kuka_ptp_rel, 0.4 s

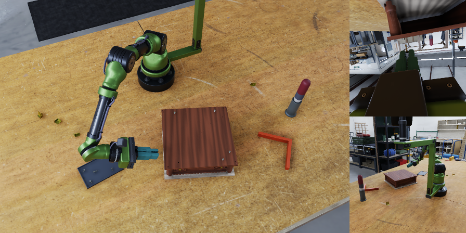R joints 43 55 -4 73 15 125 -2, 431 -179 127, 27 91 -33, -96 28 0, 6. Camera 943 -341 1097, -53 24 -81, 41 91 1

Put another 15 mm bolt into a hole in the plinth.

PTP_REL {A1 0.82, A2 6.04, A3 8.91, A4 -1.42, A5 -3.11, A6 8.20, A7 -5.11}
GRIP(0.0)
